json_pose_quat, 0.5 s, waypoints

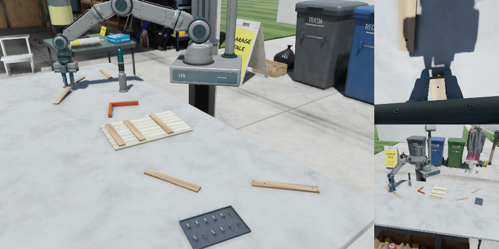R 218 -657 30, 1 1 -100, -15 99 0, 23. Base. Camera 1607 221 556, -88 -16 -44, -18 98 0
{"arm": {"position": [0.218, -0.657, 0.030], "rotation": [0.007, -0.076, 0.997, 0.002], "gripper": 0.023}, "base": [0.000, 0.000, 0.000]}

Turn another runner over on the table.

{"arm": {"position": [0.216, -0.657, 0.014], "rotation": [0.000, -0.078, 0.997, 0.002], "gripper": 0.036}}
